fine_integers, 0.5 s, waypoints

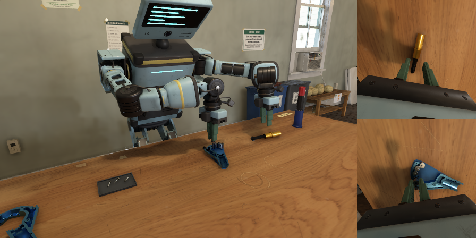R 492 37 821, 0 1 -100, 99 11 0, 13. L 527 312 844, 3 9 -100, 96 -29 0, 33. Base. Camera 1115 -438 1143, -85 44 -29, 47 88 -5
49177,3710,82078,-20929,-23359,-32,1308,52726,31177,84420,-24709,-18383,-1186,3312,0,0,0

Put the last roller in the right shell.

49232,3720,80947,-20926,-23367,-36,0,52727,31181,84419,-24709,-18383,-1185,3312,0,28,0
